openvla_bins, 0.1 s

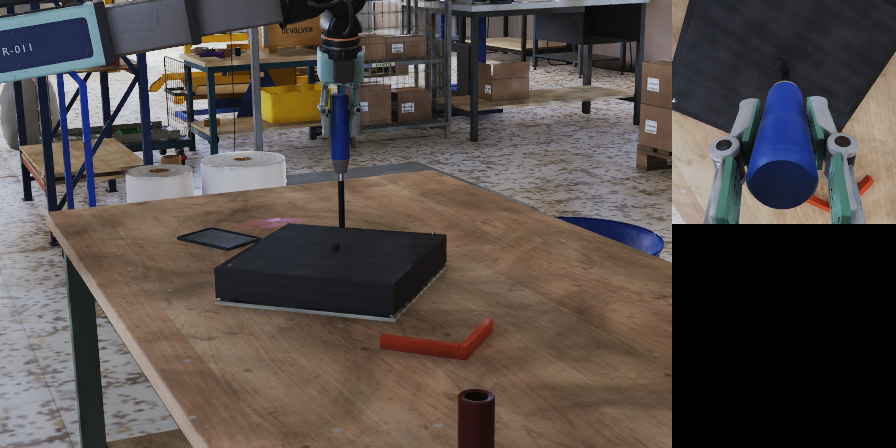R 6 -163 1878, -1 91 42, 99 -5 12, 32. Base. Camera 583, -2 -97 -25

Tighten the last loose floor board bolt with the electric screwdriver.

143 126 134 128 128 128 0 128 128 128
